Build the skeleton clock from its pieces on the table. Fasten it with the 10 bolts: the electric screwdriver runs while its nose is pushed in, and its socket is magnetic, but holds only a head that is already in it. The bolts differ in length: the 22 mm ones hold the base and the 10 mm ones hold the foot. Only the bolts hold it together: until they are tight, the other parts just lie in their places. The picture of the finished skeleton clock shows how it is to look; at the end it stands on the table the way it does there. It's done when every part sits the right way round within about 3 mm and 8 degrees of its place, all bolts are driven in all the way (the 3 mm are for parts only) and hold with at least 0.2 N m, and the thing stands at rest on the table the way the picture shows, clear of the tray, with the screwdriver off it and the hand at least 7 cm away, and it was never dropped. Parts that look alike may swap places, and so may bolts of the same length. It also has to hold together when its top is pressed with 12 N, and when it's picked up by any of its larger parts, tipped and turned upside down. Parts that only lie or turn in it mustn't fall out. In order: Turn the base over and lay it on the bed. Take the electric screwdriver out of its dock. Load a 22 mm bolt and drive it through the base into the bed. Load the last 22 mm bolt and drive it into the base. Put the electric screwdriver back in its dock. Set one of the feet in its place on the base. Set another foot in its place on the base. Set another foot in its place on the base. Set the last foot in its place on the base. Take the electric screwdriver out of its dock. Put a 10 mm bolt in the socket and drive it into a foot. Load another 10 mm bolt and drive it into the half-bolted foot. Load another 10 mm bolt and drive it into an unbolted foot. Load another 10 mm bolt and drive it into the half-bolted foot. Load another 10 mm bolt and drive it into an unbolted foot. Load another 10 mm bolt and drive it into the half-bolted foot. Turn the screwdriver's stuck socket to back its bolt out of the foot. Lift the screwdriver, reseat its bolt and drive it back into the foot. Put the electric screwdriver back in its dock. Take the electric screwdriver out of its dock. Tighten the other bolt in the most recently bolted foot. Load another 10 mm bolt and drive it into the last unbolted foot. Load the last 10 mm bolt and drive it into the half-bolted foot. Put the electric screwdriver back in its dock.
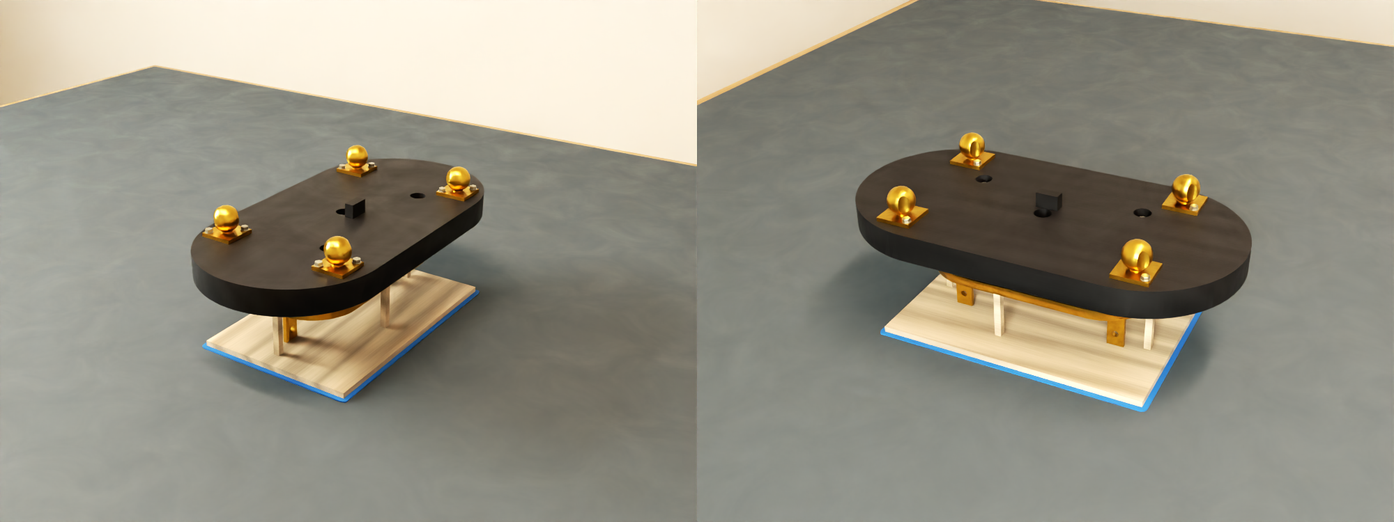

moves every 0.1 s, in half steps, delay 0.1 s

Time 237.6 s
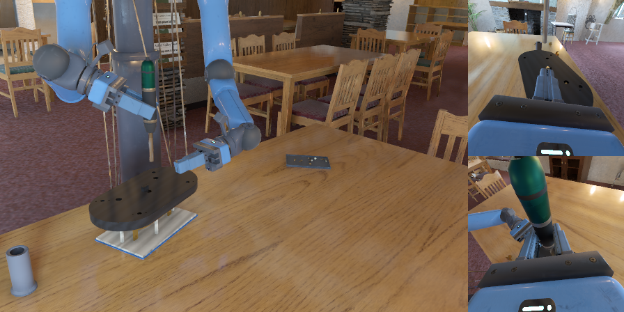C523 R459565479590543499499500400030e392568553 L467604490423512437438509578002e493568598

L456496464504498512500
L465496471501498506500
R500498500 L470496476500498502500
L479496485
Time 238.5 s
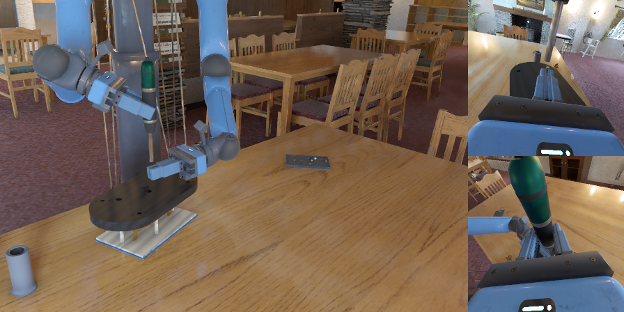C523 R459565479590543500499500400030e392568553 L455603479424506436436499576002e490562587

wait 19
R498498502
R498500502
R498504502
R496504503
R496504503
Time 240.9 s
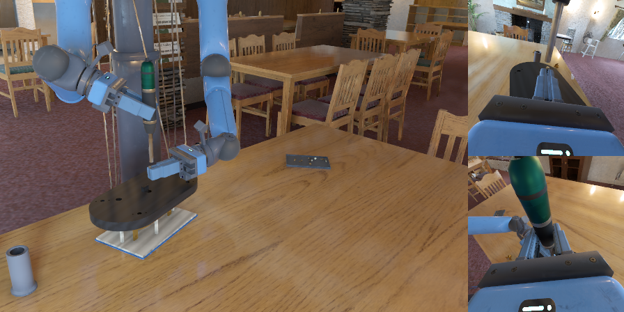C523 R459566479590543500499500400030e392568553 L455603479424506436436499576002e490562587

R498506502 L500498500
R498506502
R498504502
R498502502
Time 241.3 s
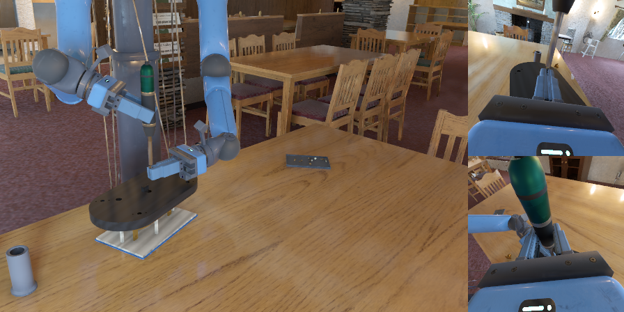C523 R458568479590543500499500400030e392568554 L455603479424506436436499576002e490562586

R498502502
R500504502
R500504500
hold
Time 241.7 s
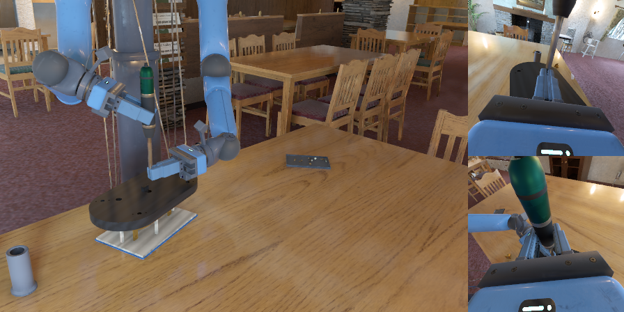C523 R458569479590543499499500400030e392568555 L455603479424506436436499576002e490562586

R498502500
hold
hold
hold
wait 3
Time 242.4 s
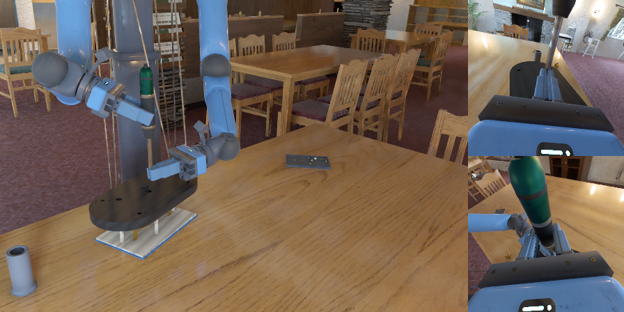C523 R458569479591542500499500400030e391568555 L455603479424506436436499576002e490562586

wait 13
R500498502
R500494502
hold
R498498500
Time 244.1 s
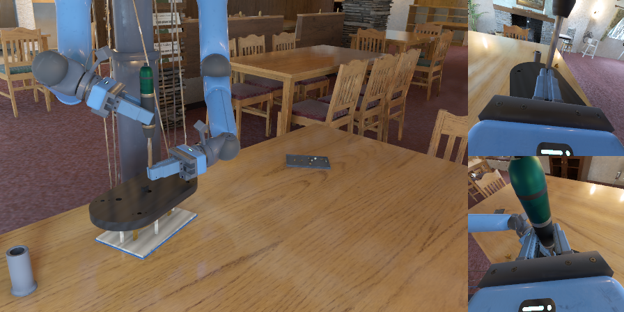C523 R458568479590543499499500400030e391568554 L455603479424506436436499576002e490562586

hold
R498502500
hold
hold
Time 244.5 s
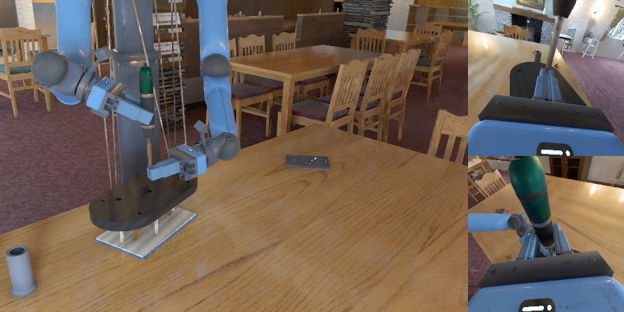C523 R458569479591542500500500400030e391568554 L455603479424506436436499576002e490562586

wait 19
R500502500
R498506500
R498508500
R500508500
R500510500
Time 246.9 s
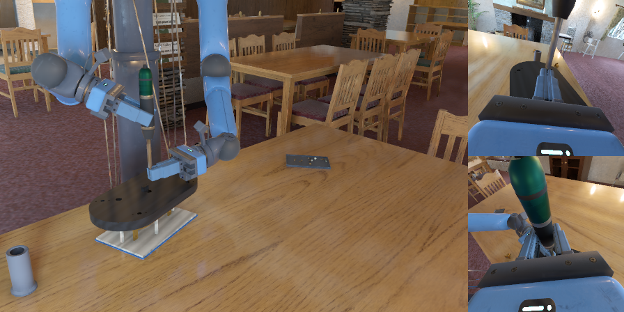C523 R458569479591542500500500400030e391568555 L455603479424507436436499576002e490562586

R500510500
R498510500
hold
R500506502
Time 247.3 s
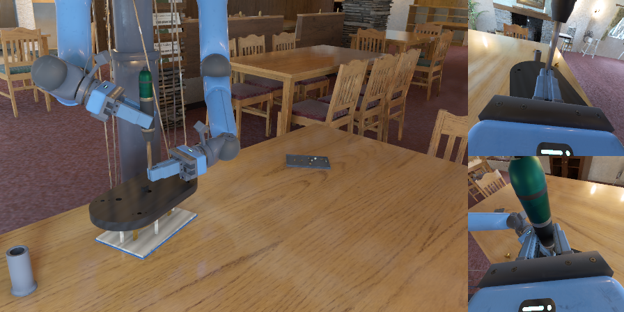C523 R458571479591542500500500400030e391568555 L455603479424507436436499577002e490562586

hold
R500504502
hold
R500502502
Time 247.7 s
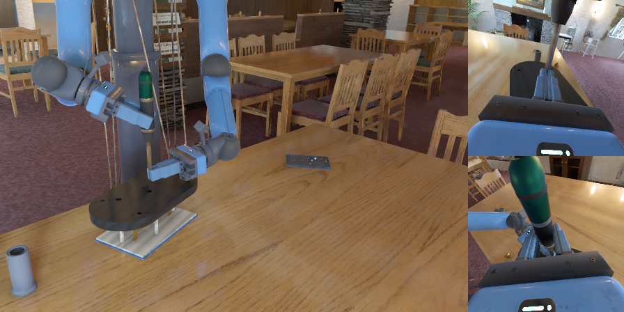C523 R458571479591542500500500400030e391568555 L455603479424507436436499577002e490562586

R500498502
R500496502
R500498502
hold
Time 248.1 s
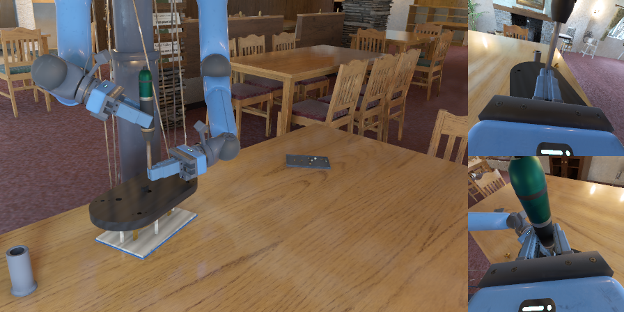C523 R458570479591542499499500400030e391568555 L455603479424506436436499577002e490562586

hold
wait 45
L500498502500500500515
R500500502 L500498502500500500509
hold
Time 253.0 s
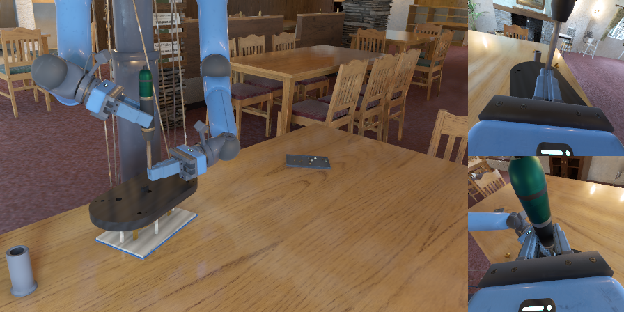C523 R458570479591542500499500400030e391568555 L455603479424507436436499576002e490562586

L512496510498500502500
L526494522498500502510
L531496534495504495500
L528496538488510488500
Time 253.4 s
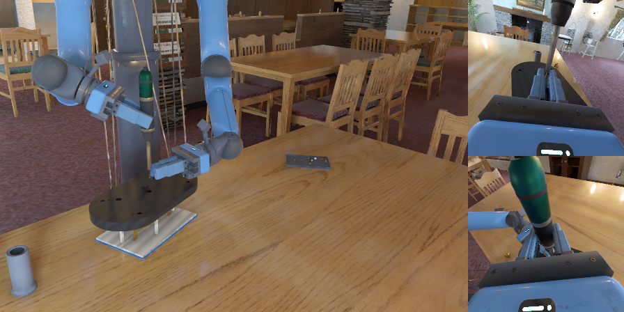C523 R457571479590543500499500400030e391568555 L458603481424506436436499576011e490564589

L520492539481516479500
R500496500 L511490543471522472500
L507490545467526467500
L509490547462528463504
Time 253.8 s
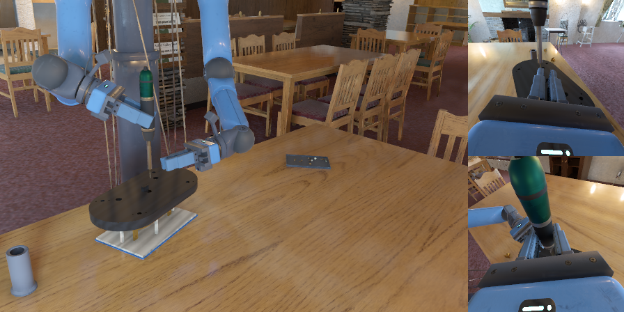C523 R458570479590543500499500400030e391568555 L462601490418509444446520582012e492566595

R487496494 L509492547460532464500
R471496484 L509492545460532464500
R458500474 L511492543458532466500
R451502469 L511494543459534468503
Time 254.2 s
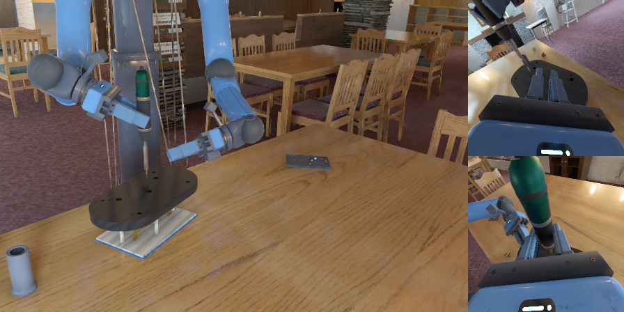C523 R455570477590543500500500400030e391568553 L464599500411519459475556579016e494567598

R451504469 L509498543457534468500
R455506472 L508502541457536470500
R467516481 L510506539457536470500
R480524489 L511508535457536472503
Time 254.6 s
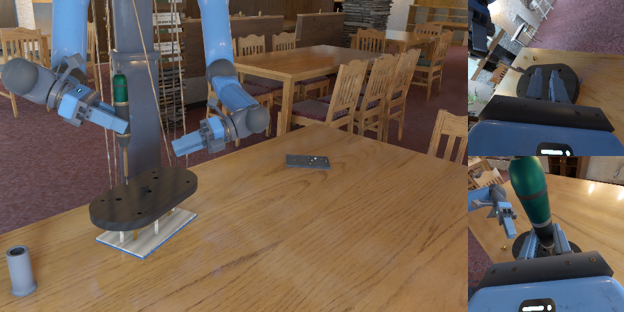C523 R444571471591542500500500400030e388566548 L466599509408530474510581558019e494568599

R491530495 L509510533457538472500
R496530499 L507510529458538474500
R498520500 L506510527458538474500
L508512527458540474503
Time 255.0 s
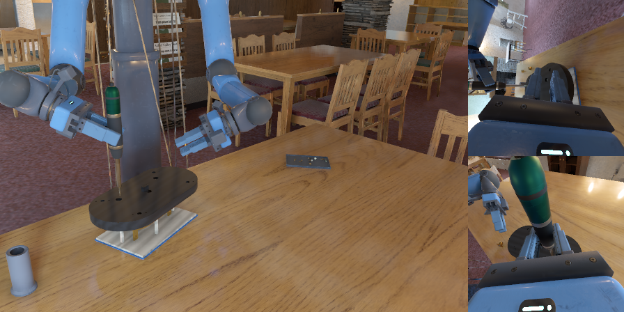C523 R442578469590543500500500400030e387566548 L468601516411543486540589522022e494568600

R500498502500498500500 L510512527458540476500
R500498502 L510514527460542478500
L510516527460542476500
L512518523460542476504
